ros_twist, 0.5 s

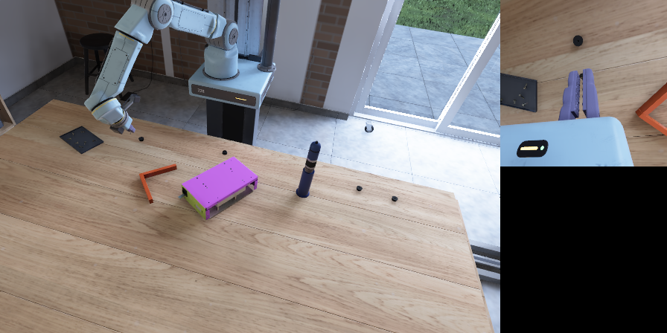R 526 -186 101, -52 1 -85, 4 100 -1, 6. Base. Camera 1325 427 825, -71 -14 -69, -26 96 7

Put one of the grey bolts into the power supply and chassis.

twist: {linear: {x: 0.023, y: 0.230, z: 0.021}, angular: {x: 0.15, y: 0.54, z: -0.76}}
gripper: {position: 0.000}
cmd_vel: {linear: {x: 0.000, y: 0.000}, angular: {z: 0.000}}
